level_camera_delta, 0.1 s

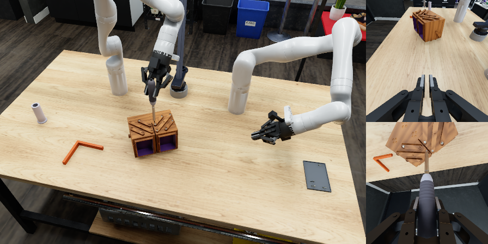R -113 708 885, -28 75 -60, 90 -1 -44, 29. L 317 885 815, -80 57 17, 19 -2 98, 8. Camera 1046, 1 70 71, 100 -1 0

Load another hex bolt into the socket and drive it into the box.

R480511504501500500471 L551511493498500483501
